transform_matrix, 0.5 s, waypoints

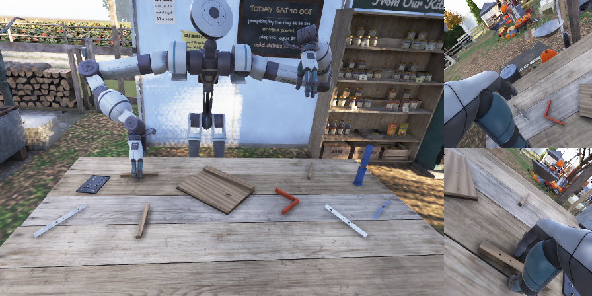R 499 -373 23, 0 0 -100, 100 6 0, 44, tips 22 25 153, 30 89 155, 6 90 154. L 560 410 500, 0 0 -100, -100 0 0, 119, tips 21 14 152, 30 -130 154, 6 -130 154. Base. Camera 1712 -74 750, -90 10 -43, 8 100 5
right matrix: -0.063 0.998 -0.004 0.499 0.998 0.063 -0.001 -0.373 -0.001 -0.004 -1.000 0.023; gripper: 0.044; thumb: 0.022 0.025 0.153; index: 0.030 0.089 0.155; middle: 0.006 0.090 0.154
left matrix: 0.000 -1.000 0.000 0.560 -1.000 0.000 0.000 0.410 0.000 0.000 -1.000 0.500; gripper: 0.119; thumb: 0.021 0.014 0.152; index: 0.030 -0.130 0.154; middle: 0.006 -0.130 0.154
base: 0.000 0.000 0.000

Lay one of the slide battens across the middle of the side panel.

right matrix: -0.063 0.998 -0.003 0.498 0.998 0.063 -0.001 -0.373 -0.001 -0.003 -1.000 0.021; gripper: 0.041; thumb: 0.022 0.027 0.153; index: 0.030 0.090 0.155; middle: 0.006 0.089 0.154
left matrix: 0.000 -1.000 0.000 0.560 -1.000 0.000 0.000 0.411 0.000 0.000 -1.000 0.500
